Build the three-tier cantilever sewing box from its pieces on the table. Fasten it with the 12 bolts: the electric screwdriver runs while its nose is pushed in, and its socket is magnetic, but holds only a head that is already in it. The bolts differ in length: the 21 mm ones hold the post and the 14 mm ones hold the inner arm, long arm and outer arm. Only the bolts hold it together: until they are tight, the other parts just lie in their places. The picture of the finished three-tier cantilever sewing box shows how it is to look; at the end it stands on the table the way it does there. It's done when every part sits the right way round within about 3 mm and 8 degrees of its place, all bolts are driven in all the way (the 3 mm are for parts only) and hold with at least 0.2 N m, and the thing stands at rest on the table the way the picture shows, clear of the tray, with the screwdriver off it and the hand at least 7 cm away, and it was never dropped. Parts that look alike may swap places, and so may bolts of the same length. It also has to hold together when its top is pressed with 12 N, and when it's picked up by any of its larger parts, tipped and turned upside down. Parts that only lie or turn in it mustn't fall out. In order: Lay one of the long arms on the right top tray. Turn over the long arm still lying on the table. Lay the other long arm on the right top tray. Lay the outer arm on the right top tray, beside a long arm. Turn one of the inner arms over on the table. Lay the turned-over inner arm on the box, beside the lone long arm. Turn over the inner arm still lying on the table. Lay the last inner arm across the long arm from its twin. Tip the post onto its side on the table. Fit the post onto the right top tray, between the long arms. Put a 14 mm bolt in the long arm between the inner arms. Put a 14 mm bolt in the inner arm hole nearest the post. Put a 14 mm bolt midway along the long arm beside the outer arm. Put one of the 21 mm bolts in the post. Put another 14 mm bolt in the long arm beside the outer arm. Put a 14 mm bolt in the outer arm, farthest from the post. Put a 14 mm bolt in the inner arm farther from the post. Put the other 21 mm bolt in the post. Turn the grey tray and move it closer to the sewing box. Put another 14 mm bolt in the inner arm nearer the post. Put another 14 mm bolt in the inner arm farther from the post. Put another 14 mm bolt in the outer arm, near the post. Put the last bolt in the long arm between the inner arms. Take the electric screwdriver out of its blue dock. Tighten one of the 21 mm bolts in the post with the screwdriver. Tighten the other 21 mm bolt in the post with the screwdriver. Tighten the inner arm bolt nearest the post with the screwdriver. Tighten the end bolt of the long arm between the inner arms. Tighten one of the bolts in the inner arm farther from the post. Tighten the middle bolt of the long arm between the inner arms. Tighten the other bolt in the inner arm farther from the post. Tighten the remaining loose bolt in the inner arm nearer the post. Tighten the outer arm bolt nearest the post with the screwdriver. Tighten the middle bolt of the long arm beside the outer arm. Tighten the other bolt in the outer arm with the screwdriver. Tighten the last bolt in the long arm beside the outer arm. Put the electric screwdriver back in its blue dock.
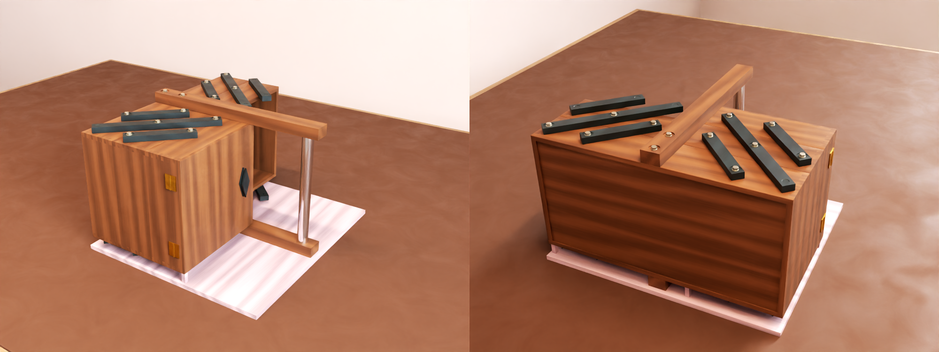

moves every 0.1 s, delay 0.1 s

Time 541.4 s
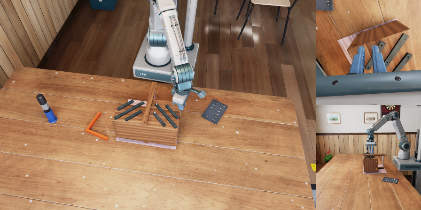C553 R531737427503600507457507410013e502635495

R546520515508502515500
R545521517508502516500
R544522519508502516500
R543524520508502516500
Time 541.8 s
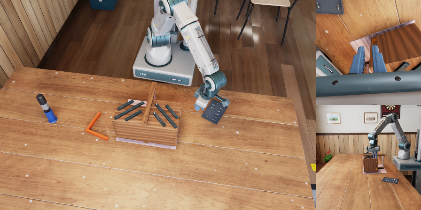C553 R549745434482597518453508412013e517643484

R541524523508501515500
R539525525508501515500
R538526527508501516500
R536528528508502516500
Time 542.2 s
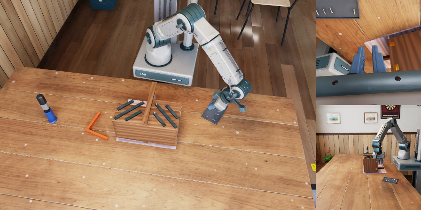C553 R566755443462588529450506414013e535655476

R534529530508502516500
R530531531508501516500
R527532531508501516500
R522532529507501514500
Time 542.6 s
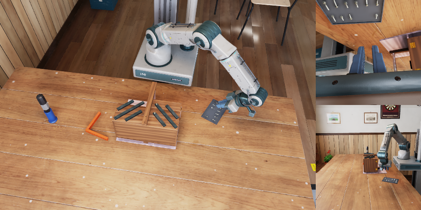C553 R580766455444573539446503416013e553673473

R515531526506501512500
R509529521504500508500
R505527516502500504500
R501521511
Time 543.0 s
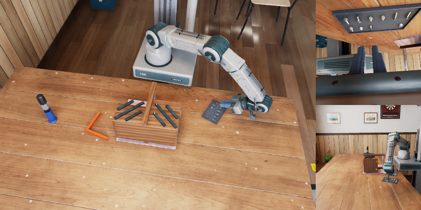C553 R587779465432559545445501416013e565691473

R499516507
R499509503
R499504501
hold
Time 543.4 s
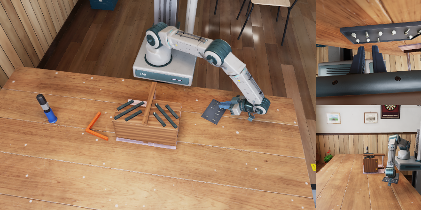C553 R587786469432558545445501416013e567695473

hold
R500500500
hold
hold
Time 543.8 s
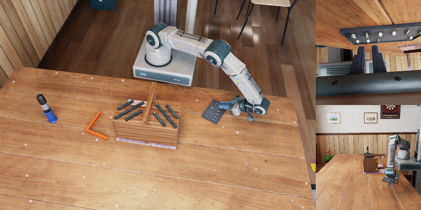C553 R587786469432558545445501416013e567695473

hold
hold
hold
hold
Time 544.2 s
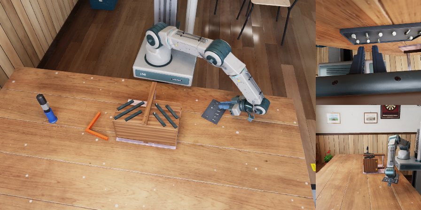C553 R587786469432558545445501416013e567695473

hold
hold
hold
hold
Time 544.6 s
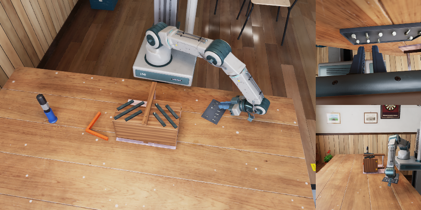C553 R587786469432558545445501416013e567695473

hold
hold
hold
hold
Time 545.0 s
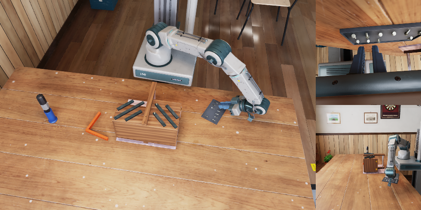C553 R587786469432558545445501416013e567695473

hold
hold
hold
hold
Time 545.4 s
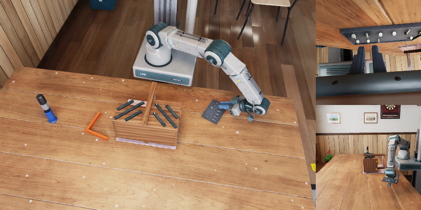C553 R587786469432558545445501416013e567695473

hold
hold
hold
hold
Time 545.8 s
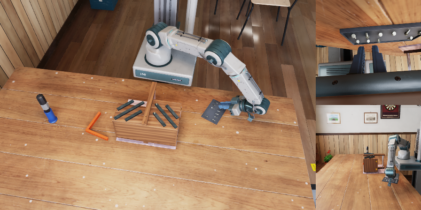C553 R587786469432558545445501416013e567695473

hold
hold
hold
hold
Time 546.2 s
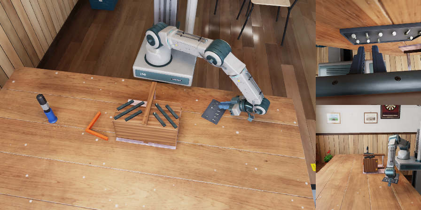C553 R587786469432558545445501416013e567695473

hold
hold
hold
hold
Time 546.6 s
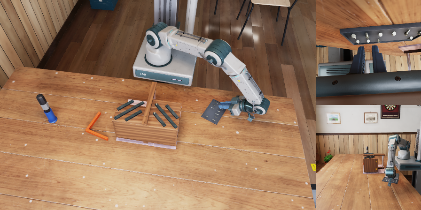C553 R587786469432558545445501416013e567695473

hold
hold
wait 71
R495501503500502501500
R488504509500504501500
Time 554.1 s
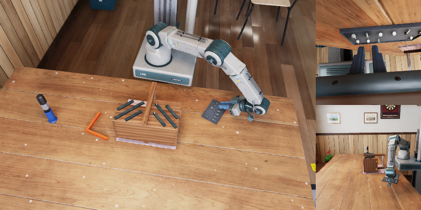C553 R586786469432558545445500417013e567695473

R483507511500505501500
R484507511500505501500
R489508508
R494509504
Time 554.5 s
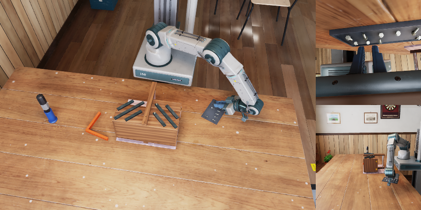C553 R581789473434557549440500420013e565693472

R498508501
hold
hold
R500501501499500499487
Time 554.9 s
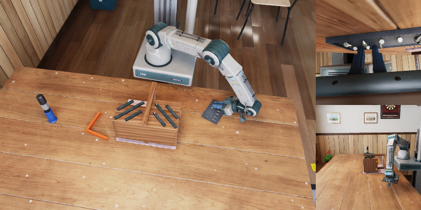C553 R580791473434556550440500420013e565694471

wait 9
R499501500500500500500
hold
hold
hold
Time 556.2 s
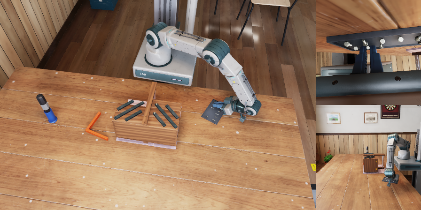C553 R580791473435557550439500420006e565693471

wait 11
R499495500
R499484499
R498470497498500499500
R496459494495501496500
R491454488492501493500
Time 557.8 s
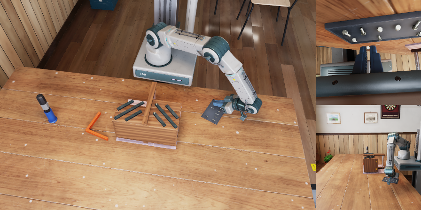C553 R579783473435559548439499420006e561683473

R486453481490501491500
R481456476489502491500
R478459473488502490500
R473463471488501490500
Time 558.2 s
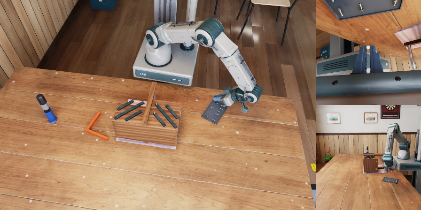C553 R573765465445573541437496422006e548662478

R470466470489501490500
R467470469489502491500
R464472469489502490500
R461474471489502490500
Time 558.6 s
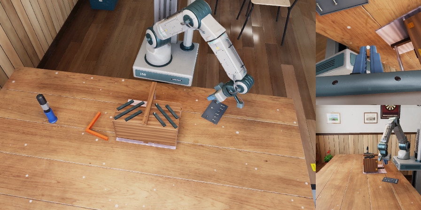C553 R563754454455584531435493424006e537651482

R459476472489502490500
R458478473489502490500
R456480475489502490500
R453482477489502490500
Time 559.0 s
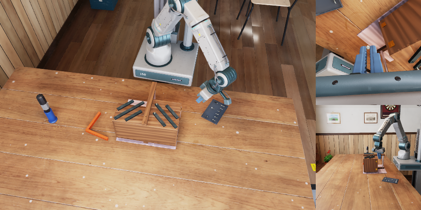C553 R547744442469593518432491427006e522640490

R452484479489502489500
R451485482489502489500
R450486484489502489500
R449488487489502489500
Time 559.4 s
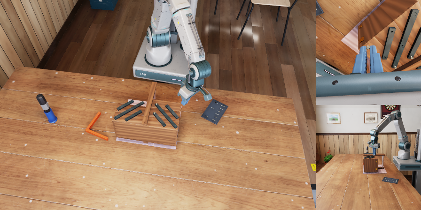C553 R526737432486599503428492431006e507632503

R448490489490503489500
R447491492490503489500
R447493495490502489500
R447496498490502489500
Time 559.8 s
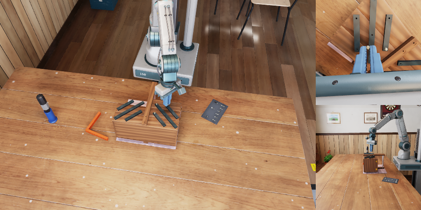C553 R508733428500600491425494434006e500629509

R447498501490502489500
R448501504490502489500
R449503507490502489500
R453508509491502490500
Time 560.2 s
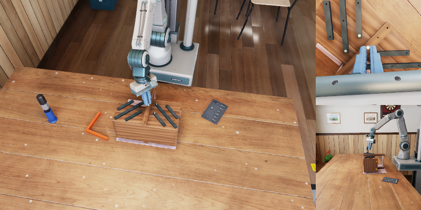C553 R487732428515596477422497437006e494628514

R458512510493502491500
R468516509495501494500
R477519507
R486519505
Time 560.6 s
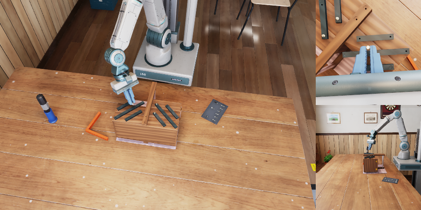C553 R470736431527590467421501439006e487629513

R493516503
R497510501
R499505500
hold
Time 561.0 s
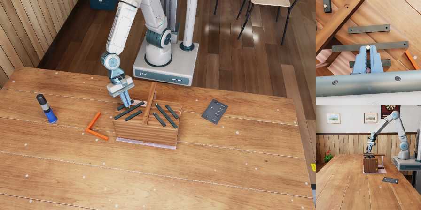C553 R466743433527590466421501439006e483631509

hold
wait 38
R500502500500500499500
R501506499
R500508499499500499500
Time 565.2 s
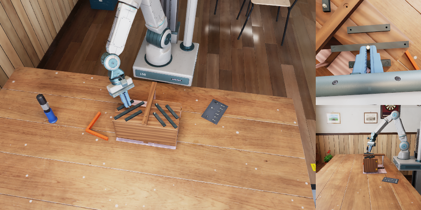C553 R466743433527590466421501439006e483631509

R500507499
R500505500
hold
R500502500
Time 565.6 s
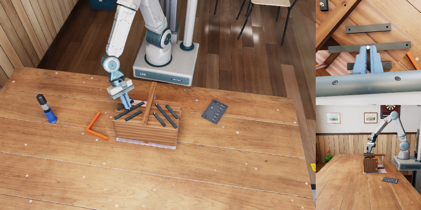C553 R466746432528590466421501439006e481632507

R500501500
hold
hold
R500501500
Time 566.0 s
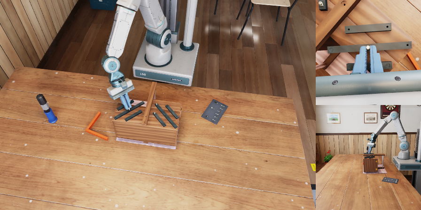C553 R466747432528590465421501439006e481632507

hold
R500501500
R500501500
hold
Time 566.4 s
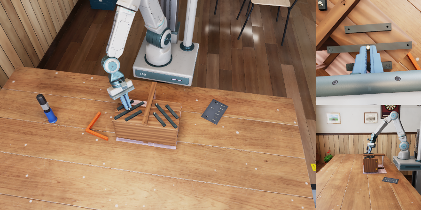C553 R466747432528590465421501439006e481632507

R500502500
hold
hold
hold
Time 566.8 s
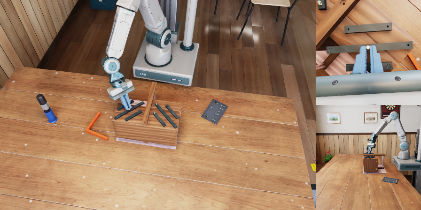C553 R466747432528590465421501439006e481632506

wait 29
R500500500500500500515
R500500500500500500507
hold
hold
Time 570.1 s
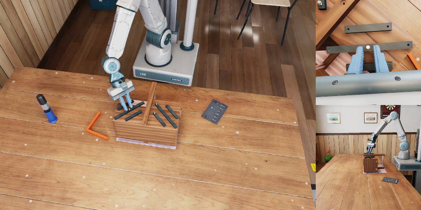C553 R466747432528590465421501439013e481632506

hold
hold
hold
R500492500
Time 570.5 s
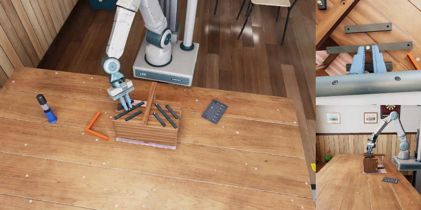C553 R466747432528590465421501439013e481632506

R500480500
R504466498501499502500
R509457496504499504500
R521458492507499507500
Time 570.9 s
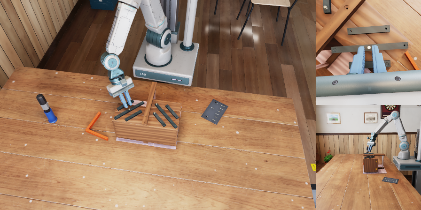C553 R466740432527590466421501439013e484630510

R533466488510499509500
R545480486511499511500
R551492486511499511500
R554503490511499511500
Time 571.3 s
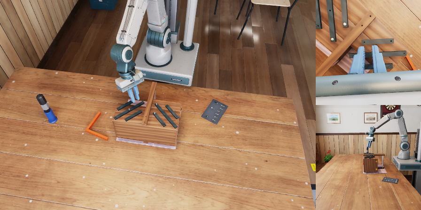C553 R478727428516596478422499438013e492628515

R554510493511499510500
R555514496511499510500
R554517498511499510500
R554519501511498510500
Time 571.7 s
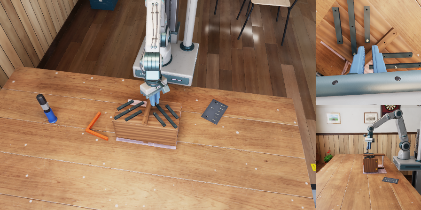C553 R500729425502600492423496436013e498630508

R553521504511498510500
R552522508511499510500
R551523510512499510500
R551524512512499510500
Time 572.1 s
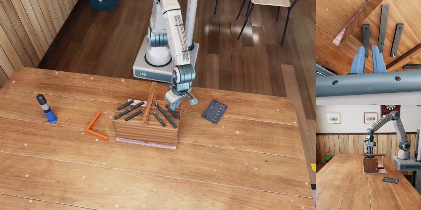C553 R521738427487599508425495434013e507635495

R551525514512499510500
R550525517511498510500
R548526519511498510500
R546526522511499510500
